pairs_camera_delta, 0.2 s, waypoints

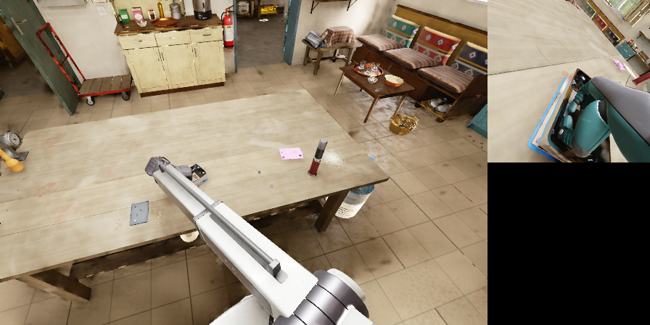R -302 93 1136, 0 68 73, 75 -49 45, 0, tips 18 36 104, 19 58 103, 7 33 77, -8 30 70, -17 31 61. Base. Camera 904, 0 -68 -73

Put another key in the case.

position x=+0 y=+1 z=+1 rotation rx=+0.0 ry=+0.1 rz=+0.2 grip=+1 thumb thumb_x=-1 thumb_y=-4 thumb_z=+1 index index_x=-1 index_y=+5 index_z=+1 middle middle_x=-1 middle_y=+3 middle_z=+9 ring ring_x=+0 ring_y=+1 ring_z=+3 little little_x=+0 little_y=+1 little_z=+6 | base forward=+1 left=-1 turn_left=+0.0
